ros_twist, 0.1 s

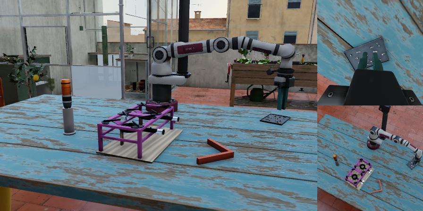R 65 574 70, 1 1 -100, 62 -78 0, 14. Camera 1343 339 364, -94 -25 -24, -26 97 1

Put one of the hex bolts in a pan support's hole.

twist: {linear: {x: -0.152, y: -0.015, z: -0.052}, angular: {x: 0.12, y: -0.39, z: -0.82}}
gripper: {position: 0.014}
